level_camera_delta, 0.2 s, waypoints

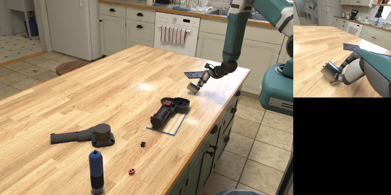R 320 598 1282, -48 87 7, 12 -1 99, 7, tips 16 28 124, 16 57 125, 6 44 69. Base. Camera 653, 2 47 88, 100 -4 0

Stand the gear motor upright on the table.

R510506497498500498497t499501500i501494498m500500500
